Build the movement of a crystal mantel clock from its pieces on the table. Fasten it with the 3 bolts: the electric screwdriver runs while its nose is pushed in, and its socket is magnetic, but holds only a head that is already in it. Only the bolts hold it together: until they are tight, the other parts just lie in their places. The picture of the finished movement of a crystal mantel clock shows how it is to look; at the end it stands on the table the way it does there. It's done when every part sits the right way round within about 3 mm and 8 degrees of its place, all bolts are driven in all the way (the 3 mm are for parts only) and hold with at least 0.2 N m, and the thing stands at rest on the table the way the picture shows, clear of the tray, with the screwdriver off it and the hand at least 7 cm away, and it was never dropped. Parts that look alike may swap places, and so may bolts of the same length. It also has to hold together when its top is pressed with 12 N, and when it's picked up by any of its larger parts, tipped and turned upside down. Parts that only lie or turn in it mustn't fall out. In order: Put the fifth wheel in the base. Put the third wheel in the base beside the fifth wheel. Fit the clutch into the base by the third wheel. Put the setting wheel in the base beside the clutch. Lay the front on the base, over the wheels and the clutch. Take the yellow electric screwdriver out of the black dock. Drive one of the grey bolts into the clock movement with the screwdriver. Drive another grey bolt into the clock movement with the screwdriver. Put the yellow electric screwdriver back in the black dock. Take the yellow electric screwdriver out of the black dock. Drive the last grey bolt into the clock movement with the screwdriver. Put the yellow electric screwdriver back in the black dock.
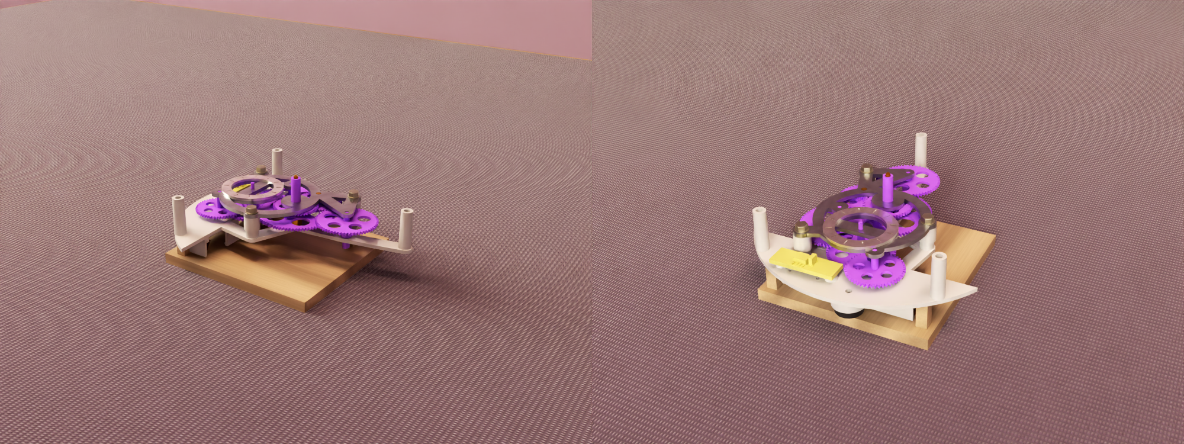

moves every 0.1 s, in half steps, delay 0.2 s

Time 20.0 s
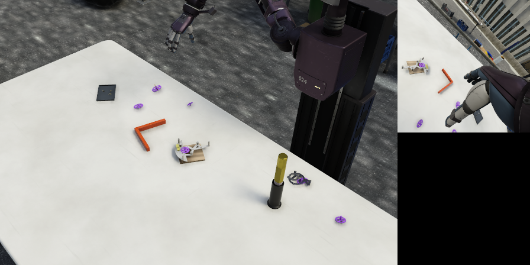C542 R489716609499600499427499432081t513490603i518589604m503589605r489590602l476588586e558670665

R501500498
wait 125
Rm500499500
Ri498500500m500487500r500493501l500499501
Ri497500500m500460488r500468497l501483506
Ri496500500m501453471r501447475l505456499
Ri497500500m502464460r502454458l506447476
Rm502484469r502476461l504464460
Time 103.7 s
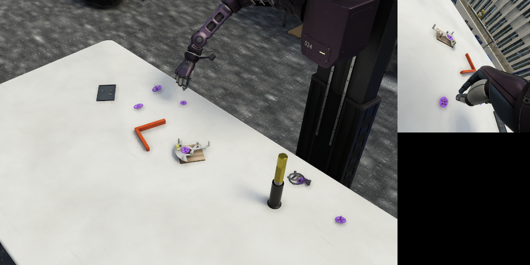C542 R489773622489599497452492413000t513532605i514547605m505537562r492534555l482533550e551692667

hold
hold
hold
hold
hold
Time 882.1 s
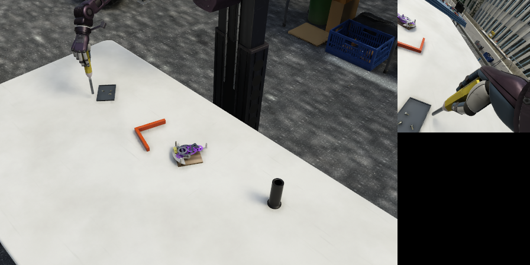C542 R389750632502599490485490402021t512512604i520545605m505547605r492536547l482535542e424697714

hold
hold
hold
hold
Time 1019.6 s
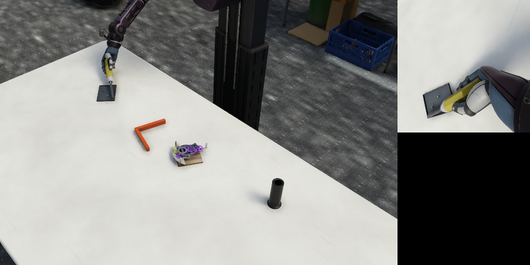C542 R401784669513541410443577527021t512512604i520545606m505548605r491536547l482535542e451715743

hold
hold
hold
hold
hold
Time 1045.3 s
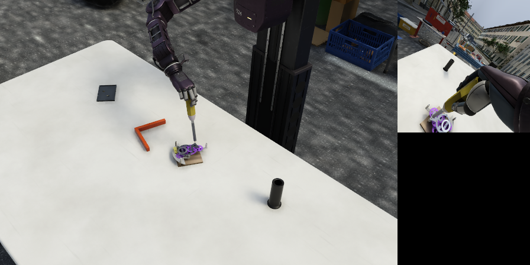C542 R496742555523594475549467419021t513512604i520545605m505547605r492536547l482535542e466701648

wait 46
R504498498
R504500498
hold
R503502499
R502502501
R502502501
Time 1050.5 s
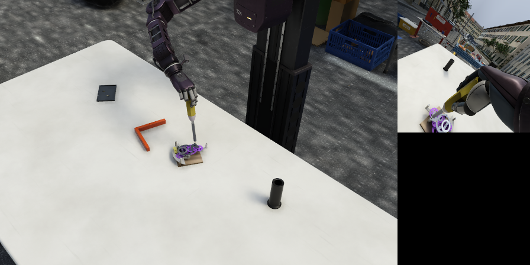C542 R496743555523594475549467419021t513512604i520545605m505547605r492536547l482535542e466701648

R502502501
R503502499
R503502499
R503502499
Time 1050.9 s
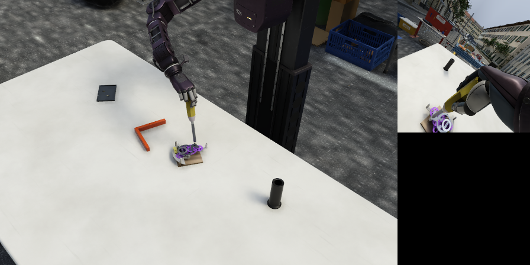C542 R496744555523594475549467419021t513512604i520545605m505547605r492536547l482535542e466702648

hold
R503502499
R503498499
hold
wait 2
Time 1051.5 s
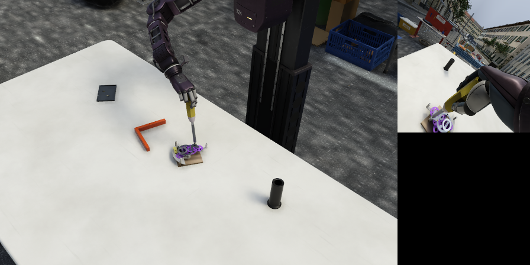C542 R496744555523594475549467419021t513512604i520545605m505547605r492536547l482535542e466702648

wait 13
Ri499497499
hold
hold
hold
hold
hold
hold
hold
hold
hold
hold
Rt499512498
hold
hold
hold
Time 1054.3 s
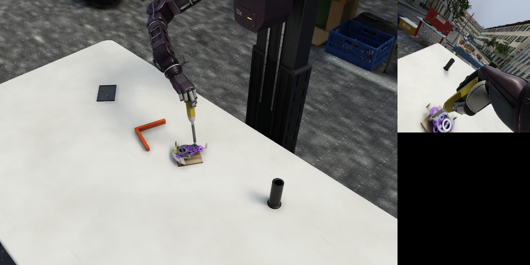C542 R496744555523594475549467419021t513512604i520545606m505547605r492536547l482535542e466702648

Rt500513498i500497499
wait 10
Rt501513498
hold
hold
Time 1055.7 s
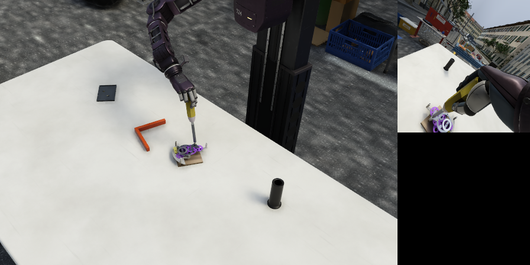C542 R496744555523594475549467419021t512512604i520545606m505547605r492536547l482535542e466702648

hold
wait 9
R502500501
hold
R501500503
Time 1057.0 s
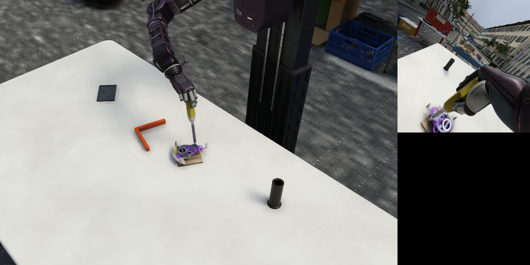C542 R496744555523594475549467419021t513512604i520545606m505547605r492536547l482535542e466702648

R501500506
hold
R501500503
R501498503
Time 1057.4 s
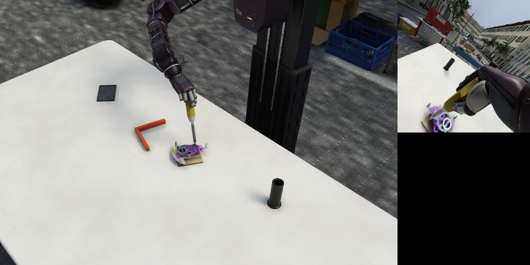C542 R496744556523594475549467419021t513513604i520545606m505547605r492536547l482535542e466702649

R500498504
R500498504
R500500504
R500500504
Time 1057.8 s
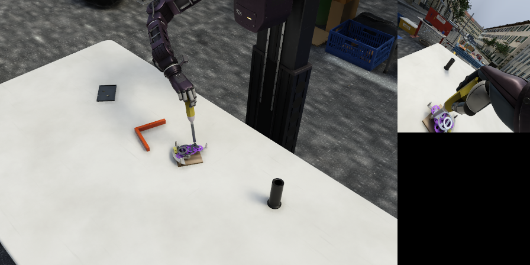C542 R496745556523594475549467419021t513513604i520545606m505547605r492536547l482535542e466702650

hold
R502500501
Rt500512498i499496498
Rm500491495
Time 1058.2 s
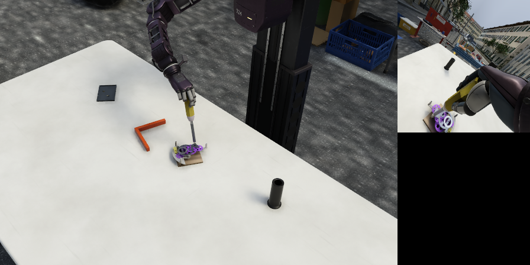C542 R495745557523594475549467420021t513513604i520545606m505547605r492536547l482535542e466703650

hold
hold
Ri499497499e532552506
hold
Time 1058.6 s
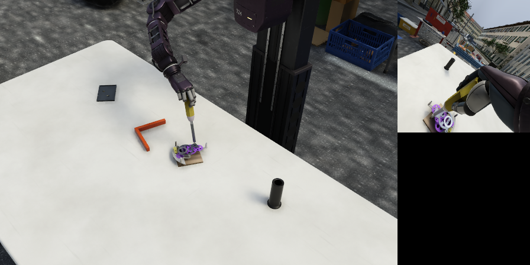C542 R495745557523594475549467419021t513513604i520545605m506547605r492536547l482535542e466703650

Rm498492496
hold
hold
hold
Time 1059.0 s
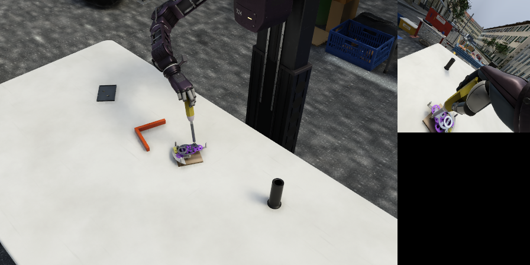C542 R495745557523594475549467419021t513513604i520545605m506547605r492536547l482535542e470710651

hold
hold
Ri499496499
hold
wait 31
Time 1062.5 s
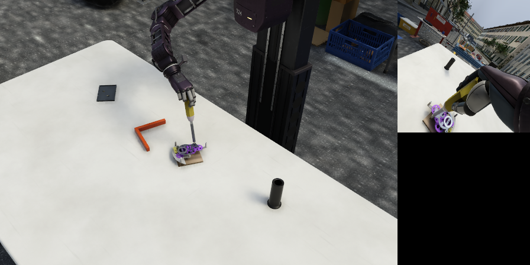C542 R495745557523594475549467419021t513513604i520545606m505547605r492536547l482535542e470709651

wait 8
R504498498
R508498491503500502500
R512498484507500504500
R518496476511500509500
R520496472514500511500
R521498470515500510500
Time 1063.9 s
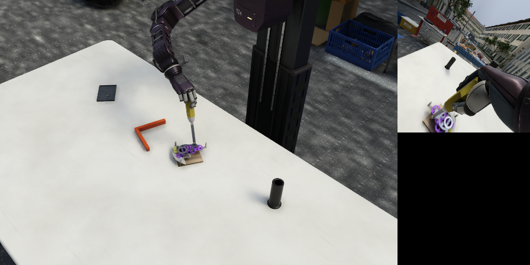C542 R496745555521595478550470419021t513513604i520545606m505547605r492536547l482535542e470709649

R520498472515500510500
R520498472515500510500i499496498
R518500476514500508500
hold
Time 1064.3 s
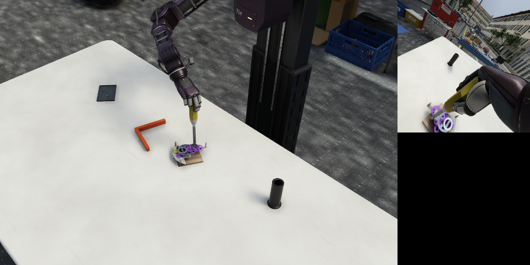C542 R500745550515598488551482416021t513513604i520545606m505547605r492536547l482535542e471706640

R505498496
hold
R500498500499500502500
hold
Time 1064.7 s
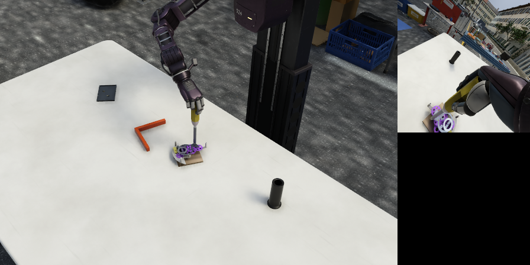C542 R501745548512599493552487415021t513513604i520545605m505547605r492536547l482535542e471704634

hold
hold
hold
Rt499512498e518530502
hold
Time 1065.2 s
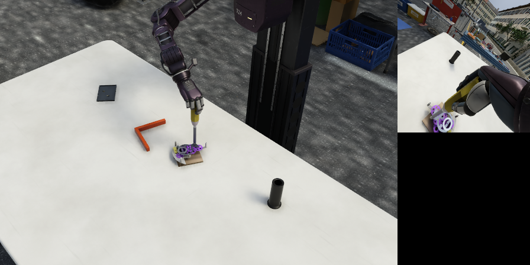C542 R501745548512599493552488415021t513513604i520545605m505547605r492536547l482535542e471704634

R504498500
hold
hold
Rt500512498
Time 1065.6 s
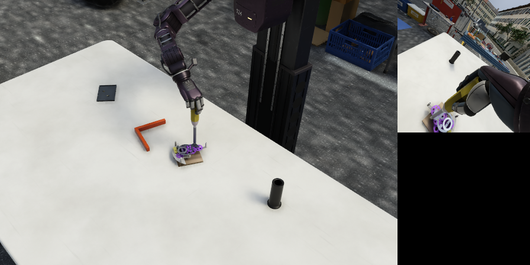C542 R501745548512599492552487416021t512513604i520545605m505547605r492536547l482535542e474708635

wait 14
Rt501512498
hold
hold
hold
hold
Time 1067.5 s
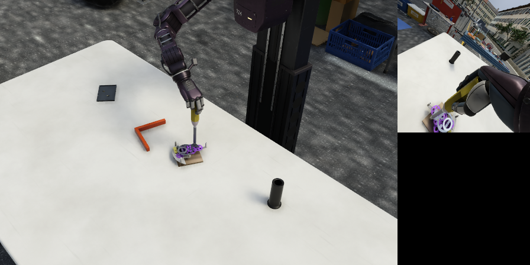C542 R501745548512599492552487416021t513513604i520545605m505547605r492536547l482535542e474708635

Ri498495498
hold
hold
Rt500512498
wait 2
